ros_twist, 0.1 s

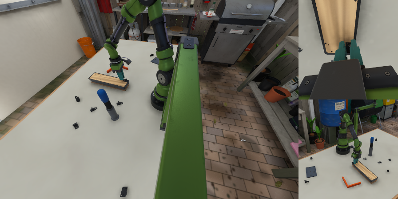R 320 -87 73, -7 -1 -100, 13 -99 0, 13. Camera -3 427 540, 14 -60 -78, -97 -23 0

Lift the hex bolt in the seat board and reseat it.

twist: {linear: {x: -0.002, y: 0.001, z: -0.034}, angular: {x: -0.02, y: 0.01, z: 0.08}}
gripper: {position: 0.013}
